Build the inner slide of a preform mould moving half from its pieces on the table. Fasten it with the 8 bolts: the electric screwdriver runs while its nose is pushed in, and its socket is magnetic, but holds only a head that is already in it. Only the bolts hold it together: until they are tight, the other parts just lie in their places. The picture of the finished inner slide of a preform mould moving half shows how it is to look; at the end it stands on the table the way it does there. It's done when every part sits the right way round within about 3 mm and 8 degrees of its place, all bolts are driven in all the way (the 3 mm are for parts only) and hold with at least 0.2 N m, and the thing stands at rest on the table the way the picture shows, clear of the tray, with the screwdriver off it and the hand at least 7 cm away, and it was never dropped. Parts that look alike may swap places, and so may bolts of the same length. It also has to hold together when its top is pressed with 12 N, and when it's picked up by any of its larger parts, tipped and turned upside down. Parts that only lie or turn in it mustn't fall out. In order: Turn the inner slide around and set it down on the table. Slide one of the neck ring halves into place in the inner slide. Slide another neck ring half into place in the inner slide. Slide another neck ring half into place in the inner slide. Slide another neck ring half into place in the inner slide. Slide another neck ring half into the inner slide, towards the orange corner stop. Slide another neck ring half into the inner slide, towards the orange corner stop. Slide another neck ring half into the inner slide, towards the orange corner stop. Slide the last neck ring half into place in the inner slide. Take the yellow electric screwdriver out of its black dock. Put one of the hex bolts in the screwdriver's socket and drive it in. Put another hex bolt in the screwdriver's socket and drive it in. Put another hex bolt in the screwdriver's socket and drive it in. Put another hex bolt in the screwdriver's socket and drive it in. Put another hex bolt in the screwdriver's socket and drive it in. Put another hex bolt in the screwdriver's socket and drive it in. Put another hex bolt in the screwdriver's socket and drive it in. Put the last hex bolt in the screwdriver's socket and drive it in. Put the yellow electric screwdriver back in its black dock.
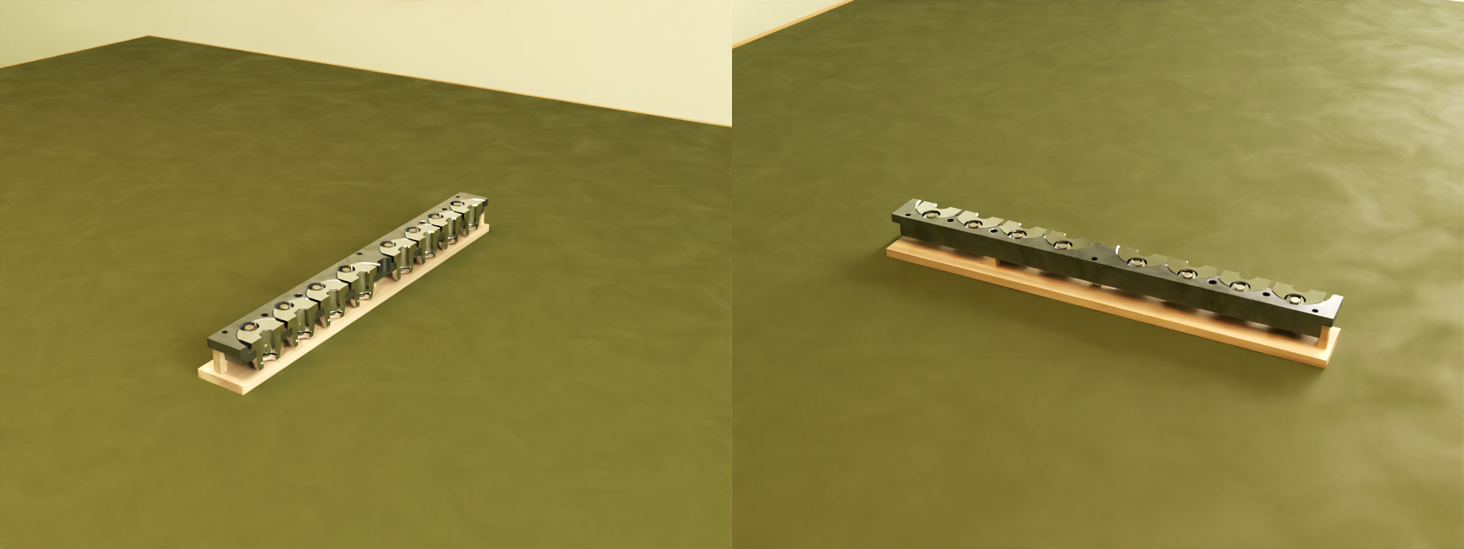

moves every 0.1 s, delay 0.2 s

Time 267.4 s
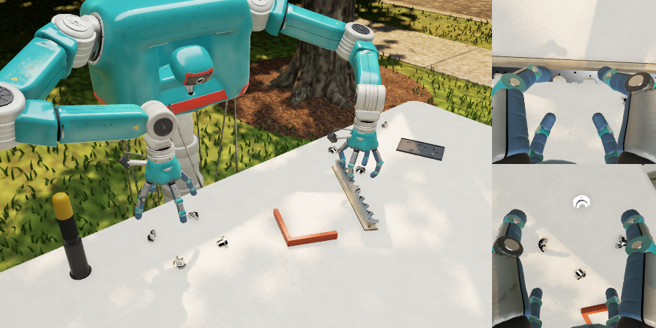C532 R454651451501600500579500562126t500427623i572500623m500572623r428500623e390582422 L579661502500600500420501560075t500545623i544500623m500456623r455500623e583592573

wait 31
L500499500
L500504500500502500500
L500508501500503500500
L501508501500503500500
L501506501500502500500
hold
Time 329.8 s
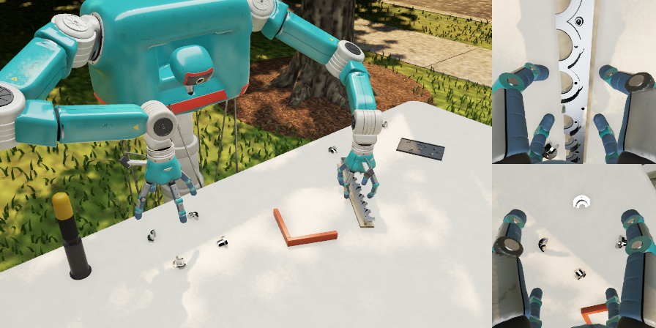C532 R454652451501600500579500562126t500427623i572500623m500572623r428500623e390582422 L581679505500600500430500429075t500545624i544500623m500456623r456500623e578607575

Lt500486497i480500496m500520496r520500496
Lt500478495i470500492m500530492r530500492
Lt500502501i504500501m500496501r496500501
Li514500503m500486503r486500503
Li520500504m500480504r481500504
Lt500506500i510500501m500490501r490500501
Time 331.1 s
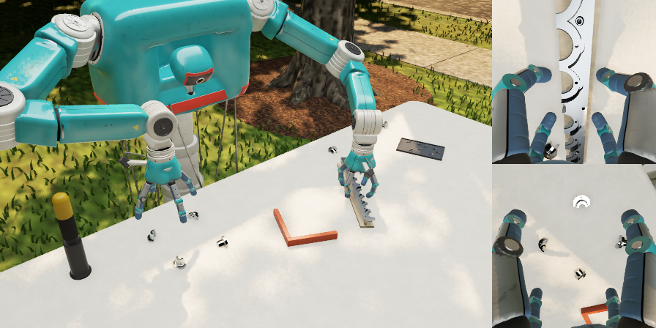C532 R454652451501600500579500562126t500427623i572500623m500572623r428500623e390582422 L581679505500600500430500429068t500541623i541500623m500459623r459500623e578607575

Lt500478493i472500489r528500489
Lt500481493i476500489m500524489r525500488
L500496500i480500490r523500488
Lr523500489
hold
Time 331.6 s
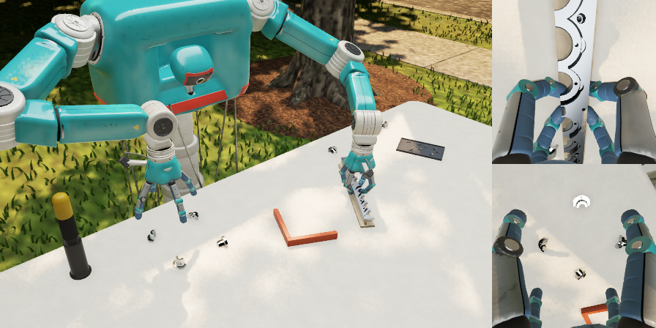C532 R454652451501600500579500562126t500427623i572500623m500572623r428500623e390582422 L581680505500600500430500429028t500522620i519500618m500481618r478500619e578607575

Lm500520490r523500488
hold
hold
hold
hold
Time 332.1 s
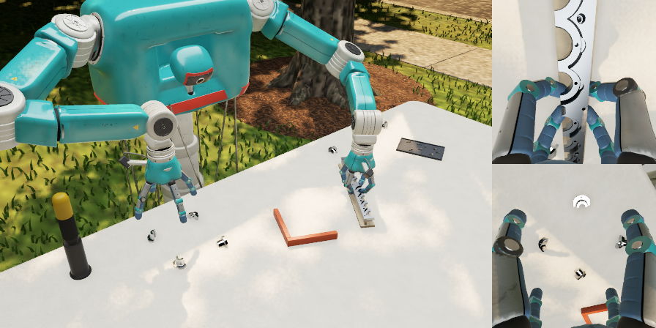C532 R454652451501600500579500562126t500427623i572500623m500572623r428500623e390582422 L581680505500600500430500429028t500522620i519500619m500481619r478500620e578607575

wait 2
Lm499520489
L500497500m499520489
Lm499520489
Lm499520489
Lm499520489
Lm499520489
Lm499520489
Lm499520489
Lm499520489
Lm499520489
Lm499520489
Lm499520489
Lm499520489
Lm498520489
Lm498520489
Lm498520489
Lm498520489
Li481499490m498520489
Li481499490m498520489
Li481499490m498520489r523499487
Li481499490m498520489
Li481499490m498520489
Li481499490m498520489
Li481499490m498520489
Li481499490m498520489r523499488
Li481499490m498520489r523499488
Lm498520489r523499488
Lm497520489
Li481499489m497520489r523499487
Li481499489m497520489r523499487
Li481499489m497520489r523499487
Li481499490m497520489r523499488
Li481499490m497520489r523499488
Li481499489m497520489r523499487
Li481499489m497520489r523499487
Li481499489m497520489r523499487
Li481499490m497520489r523499488
Li481499490m497520489r523499488
L500496500i481499489m497520489r523499487
L500495500i481499489m497520489r523499487
L500494500i481499489m497520489r524499487
L499491501i481499489m497520489r524499487
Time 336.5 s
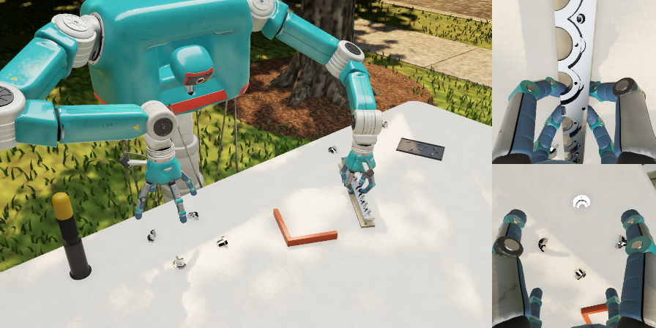C532 R454652450501600500579500562126t500427623i572500623m500572623r428500623e390582422 L581679505500600500430500429028t500522620i519500619m500481619r478500620e578607575

L499491501i481499489m497520489r524499487
L499492500i481499490m496520489r524499487
L499493500i481499490m496520489r524499487
L500493501i481499490m496520489r524499487
Li481499490m496520489r524499487
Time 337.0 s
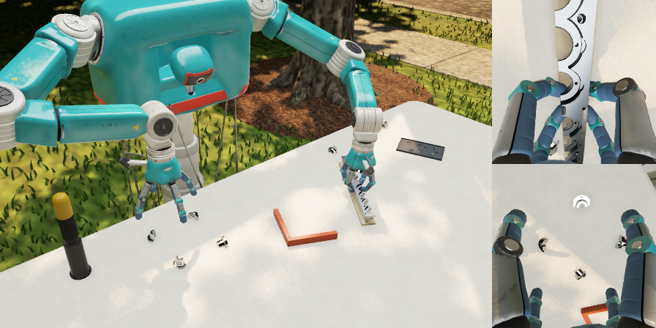C532 R454652450501600500579500562126t500427623i572500623m500572623r428500623e390582422 L581677505500600500430500429028t500522620i519500619m500481619r478500620e578606575

Li481499489m496520488r524499486
Li481499490m496520489r524499486
Li481499490m496520489r524499486
Li481499490m496520489r524499486
Li481499490m496520489r524499486
Li481499490m496520489r524499486
Li481499490m496520489r524499486
Li481499490m496520489r524499486
Li481499490m496520489r525499486
Li481499490m496520489r525499486
Li481499490m496520489r525499486
Li481499490m496520489r525499486
Li481499490m496520489r525499486
Li482499490m496520489r525499486
Li482499490m496520489r525499485
Li482499490m496520489r525499485
Li482499490m496520489r525499485
Li482499490m496520489r525499485
Li482499490m496520489r525499485
Li482499490m496520489r525499485
Li482499490m496520489r525499485
Li482499490m496520489r525499485
Li482499491m496520489r525499485
Li482499491m496520489r525499485
Li482499491m496520489r525499485
Li482499490m496520489r525499485
Li482499490m495520489r525499485
Li482499490m495520489r525499485
Li482499491m495520489r525499485
Li482499491m495520489r525499485
Li482499490m495520488r526499484
Li482499490m495520488r526499484
Li482498490m495520488r526499484
Li482498490m495520488r526499484
Li482498490m495520488r526499484
Li482498490m495520488r526499484
Li482498490m495520488r526499484
Li482498491m495520489r526499484
Li482498491m495520489r526499484
Li482498491m495520489r526499484
Lt499487494i482498491m495520489r526499484
Lt499487494i482498491m495520489r526498484
Lt499487494i482498491m495520489r526498484
Lt499487494i482498491m495520489r526498484
Lt499487494i482498491m495520489r526498484
Lt499487494i482498491m495520489r526498484
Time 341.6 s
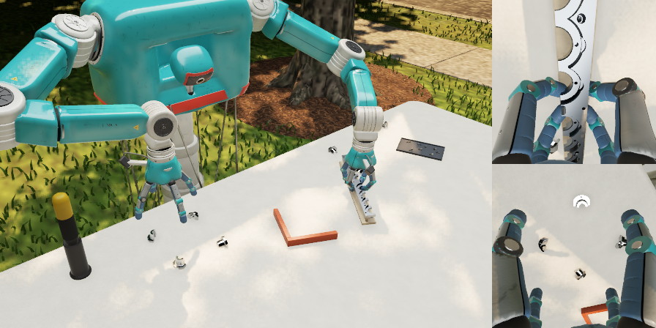C532 R454652450501600500579500562126t500427623i572500623m500572623r428500623e390582422 L581677505500600500430500429028t500522620i519500619m500481619r478500620e578605575

Lt499487494i482498491m495520489r526498484
Lt499487494i482498491m495520489r526498484
Li482498490m495520488r526498483
Li482498490m495520488r526498483
Li482498490m495520488r526498483
Li482498491m495520489r526498484
Li482498491m495520489r526498484
Li482498491m495520489r526498484
Li482498491m495520489r526498484
Li482498491m495520489r526498484
Li483498491m495520489r526498484
Li483498491m495520489r526498484
Li483498491m495520489r526498484
L499494501i483498491m495520489r526498484
L499490501i483498491m495520489r526498484
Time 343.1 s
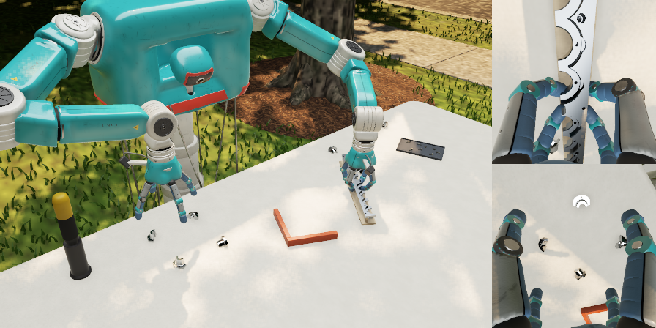C532 R454652450501600500579500562126t500427623i572500623m500572623r428500623e390582422 L581677505500600500430500429028t500522620i519500619m500481619r478500620e578605575

L499485500500499500500i483498491m495520489r526498484
L498483500500497500500i483498491m495520489r526498484
L497484501500493500500i483498491m495520489r526498484
L495488502500486500500i483498491m495520489r526498484
L494491501500482500500i483498491m495520489r526498484
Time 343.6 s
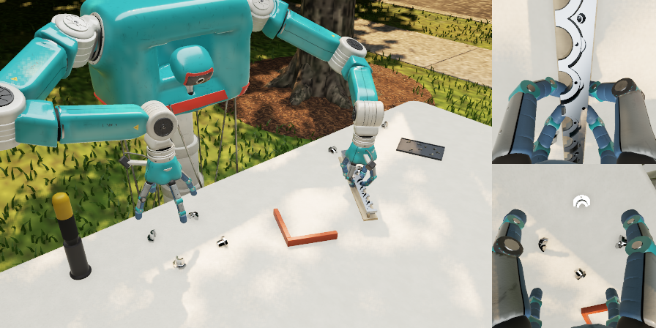C532 R454652450501600500579500562126t500427623i572500623m500572623r428500623e390582422 L580672505500600500434500425028t500522620i519500619m500481619r478500620e579603576

L493494501500480500500i483498490m494520488r526498483
L492495501499480500500i483498490m494520488r526498483
L492496501500480500500i483498491m494520489r526498484
L493496501500480500500i483498491m494520489r526498484
L493496501500480500500i483498491m494520489r526498484
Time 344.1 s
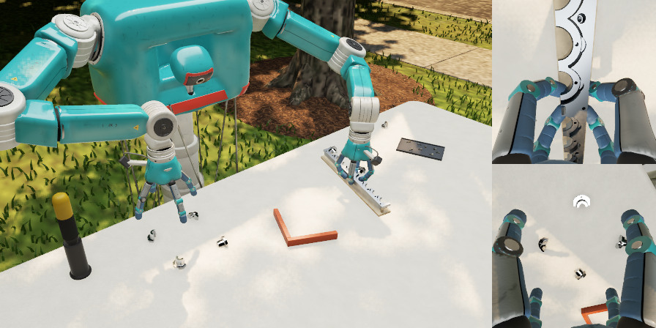C532 R454652451501600500579500562126t500427623i572500623m500572623r428500623e390582422 L577670505500600500465500406028t500522620i519500619m500481619r478500620e579605577

L492496502500479500500i483498491m494520489r526498484
L492496502500479500500i483498491m494520489r526498484
L493496502500480500500i483498491m494520489r526498484
L493495501500480500500t499487493i483498491m494520489r527498483
L493496501500480500500t499487493i483498491m494520489r527498483
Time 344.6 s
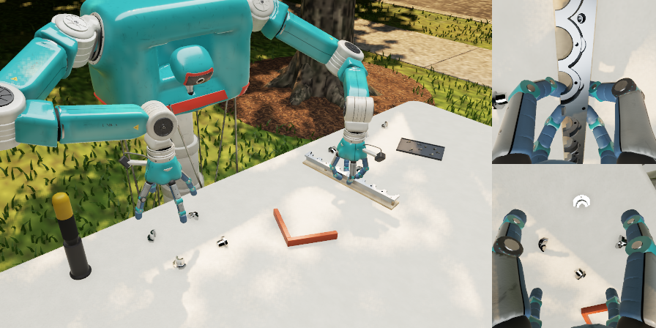C532 R454652450501600500579500562126t500427623i572500623m500572623r428500623e390582422 L574670506500600500503500400028t500522620i519500619m500481619r478500620e578607578

L493496502500480499500t499487494i483498491m494520489r527498483
L493496502500480499500t499488494i483498491m494520489r527498483
L493496501499480500500t499488494i483498491m494520489r527498483
L493496501500480500500t499488494i483498491m494520489r527498483
L493496501500480500500t499487494i483498491m494520489r527498483e494510501
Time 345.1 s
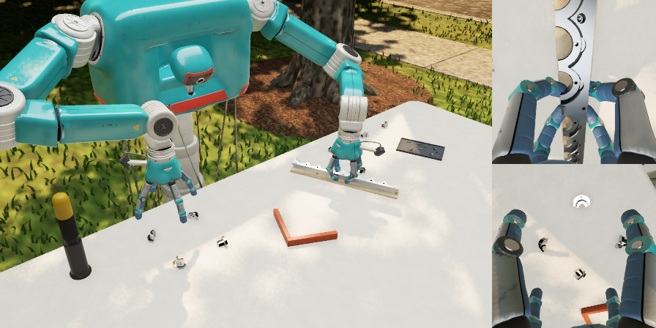C532 R454652450501600500579500562126t500427623i572500623m500572623r428500623e390582422 L570670506500600500540500408028t500522620i519500619m500481619r479500620e576610578

L493496501500480500500t499488494i483498491m494520489r527498483
L493497502500479500500t499488494i483498491m494520489r526498483
L493496502500480500500t499488494i483498491m494520489r527498483
L493496502500480500500i483498491m494520488r526498483
L493496502500480500500t499487494i483498491m494520489r527498483
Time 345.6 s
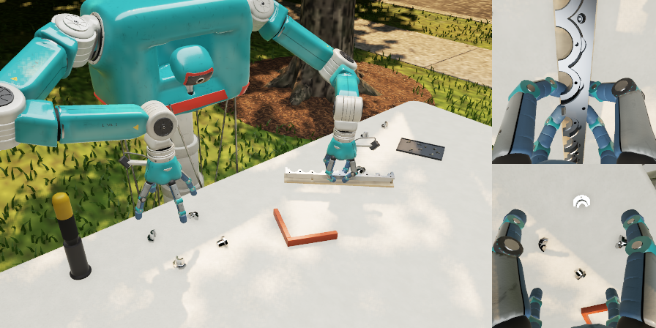C532 R454652450501600500579500562126t500427623i572500623m500572623r428500623e390582422 L567670506500600500571500430028t500522620i519500619m500481619r479500620e573615579

L493497501500480500500i483498491m494520488r526498483
L493496501500480499500t499488493i483498491m494520488r526498483
L493496501500480499500t499488493i483498491m494520488r526498483
L493496501500480500500t499488494i483497492m494520489r526498484
L493496501500480500500t499488494i483497491m494520489r526498484
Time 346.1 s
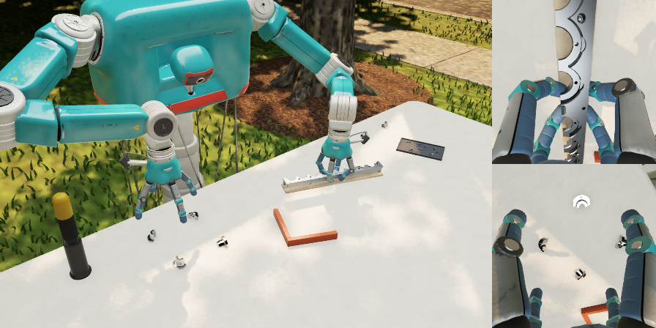C532 R454652450501600500579500562126t500427623i572500623m500572623r428500623e390582422 L564670507501600500592500462028t500522620i519500619m500481619r479500620e571619579

L493496501500480500500t499488494i483497491m494520489r526498484
L492496502500479500500t499488494i483497491m494520489r526498484
L492496501500479500500t499488494i483497491m494520489r526498484
L493496501499480500500t499488494i483497491m494520489r526498484
L493497501500480500500t499488494i483497491m494520489r526498484
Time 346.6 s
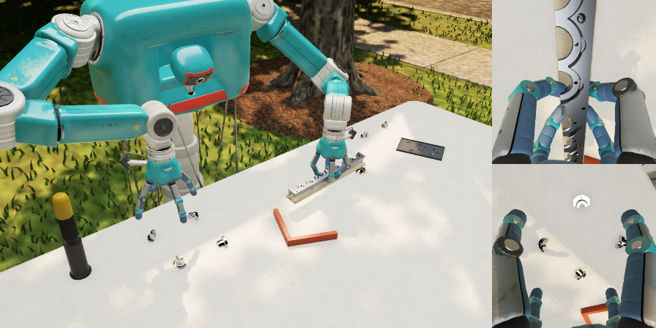C532 R454652451501600500579500562126t500427623i572500623m500572623r428500623e390582422 L560670507500600500600500500028t500522620i519500619m500481619r479500620e568623579

L492498501500480500500t499488494i483497491m494520489r526498484e499501500
L493499501500481499500t499488494i483497491m494520489r526498484
L495501502500485499500t499488494i483497491m494520488r526498483
L496502502500489500500t499488494i483497491m494520489r526498484
L498501501500494500500t499488494i483497491m494520488r526498483
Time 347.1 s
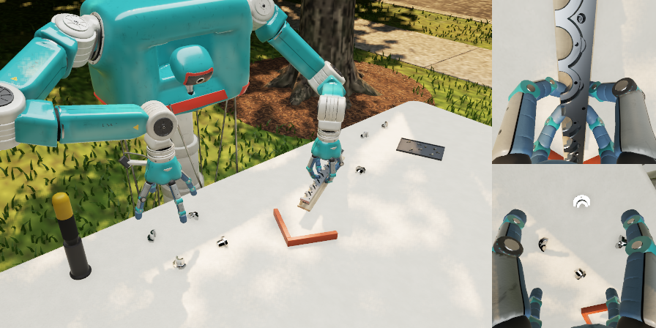C532 R454652450501600500579500562126t500427623i572500623m500572623r428500623e390582422 L557671508500600500594500534028t500522620i519500619m500481619r479500620e565625580

L499500500t499488494i483497491m494520489r526498484
Lt499488494i483497491m494520489r526498484
Lt499488494i483497491m494520489r526497484
L499496501t499488494i483497491m494521488r526497483
Lt499488494i483497491m494521488r526497483
Lt499488494i484497491m494521488r526497483
Lt499488494i484497491m494521488r526497484
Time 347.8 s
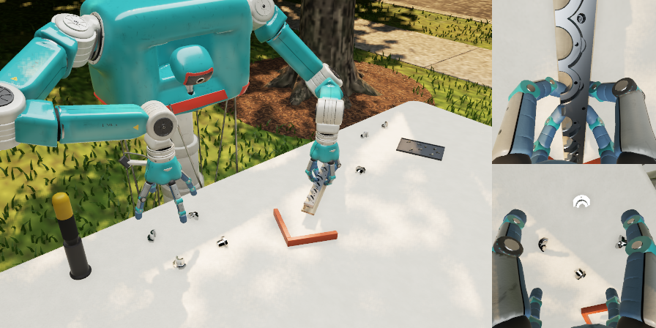C532 R454652450501600500579500562126t500427623i572500623m500572623r428500623e390582422 L557673508500600500592500539028t500522620i519500619m500481619r479500620e564626580

Lt499488494i484497491m494521488r526497484
Lt499488494i484497491m494521488r526497484
Lt499488494i484497491m494521488r526497484
Lt499488494i484497491m494521488r526497484
Lt499488494i484497491m494521488r526497484
Lt499488494i484497491m494521488r526497484
Lt499488494i484497491m494521488r526497484
Lt499488494i484497491m494521488r526497484
Lt499488494i484497491m494521488r526497484
Lt499488494i484497491m494521488r526497484
Lt499488494i484497491m494521488r526497484
Lt499488494i484497491m494521488r526497484
Lt499488494i484497491m494521488r526497484
Lt499488494i484497491m494521488r526497484
Lt499488494i484497491m494521488r526497484
Lt499488494i484497491m494521488r526497484
Lt499488494i484497491m494521488r526497484
Lt499488494i484497491m493521488r526497484
Lt499488494i484497491m493521488r526497484
Lt499488494i484497491m493521488r526497484
Lt499488494i484497491m493521488r526497484
Lt499488494i484497491m493521488r526497484
Lt499488494i484497491m493521488r526497484
Lt499488494i484497491m493521488r526497484
Lt499488494i484497491m493521488r526497484
Lt499488494i484497491m493521488r526497484
Lt499488494i484497491m493521488r526497484
Lt499488494i484497491m493521488r526497484
Lt499488494i484497491m493521488r526497484
Lt499488494i484496491m493521488r526497484
Lt499488494i484496491m493521488r526497484
Lt499488494i484496491m493521488r526497484
Lt499488494i484496491m493521488r526497484
Lt499489494i484496491m493521488r526497484
L499497501t499489494i484496491m493521488r526497484
L499500501t499489494i484496491m493521488r526497484
L499502501t499489494i484496491m493521488r526497484
L499502500t499489495i484496492m493521488r525497484
L500502500t499489495i484496492m493521488r526497484
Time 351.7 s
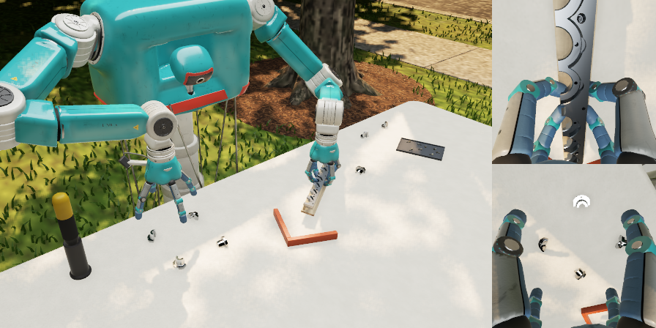C532 R454652450501600500579500562126t500427623i572500623m500572623r428500623e390582422 L556675508500600500592500539028t500522620i519500619m500481619r479500620e564627580

L500502500t499489495i484496492m493521488r526497484
L500502500t499488495i484496492m493521488r526497484
L499501500t499488494i484496491m493521488r525497484
L499500501t499488494i484496491m493521488r525497484
L500499501t499488494i484496491m493521488r526497484
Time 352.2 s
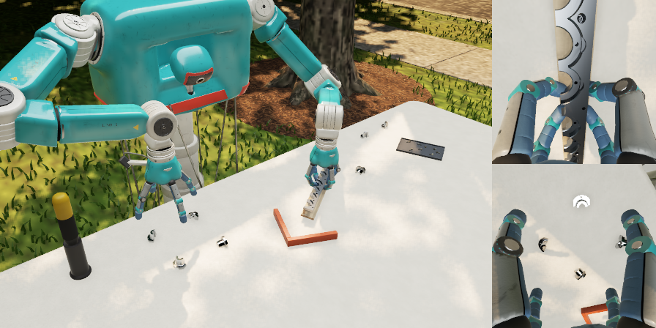C532 R454652450501600500579500562126t500427623i572500623m500572623r428500623e390582422 L557677508500600500592500539028t500522620i519500619m500481619r479500620e563628580

L500499501t499489494i484496492m493521488r526497484
L499499501t499489494i484496492m493521488r526497484
L499499501t499489494i484496492m493521488r525497484
L499498501t499489494i484496491m493521488r526497484
L499498501t499489495i484496492m493521488r526497484
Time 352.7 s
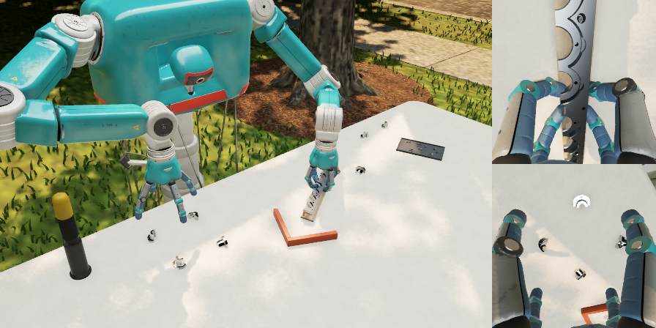C532 R454652450501600500579500562126t500427623i572500623m500572623r428500623e390582422 L557679508500600500592500539028t500522620i519500619m500481619r479500620e563628580

L499498500t499489495i484496492m493521488r526497484
L499499500t499489495i484496492m493521488r526496484
L500500500t499489495i484496492m493520489r526496484
L500501500t499489495i484496492m493519490r525496485
L500497500t499489495i484496492m493519490r525496485
